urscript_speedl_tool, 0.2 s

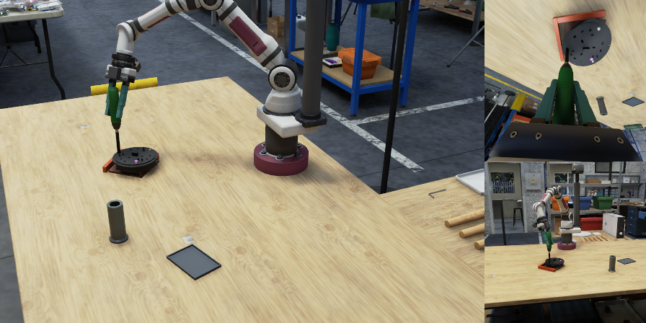R -388 666 1642, -20 91 -37, 89 1 -45, 30. Camera 1605, 0 45 89, 100 1 0

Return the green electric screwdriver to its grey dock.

speedl(in_tool([-0.025, 0.039, -0.005, 0.24, 0.15, -0.11]), a=5)
rq_move(254)
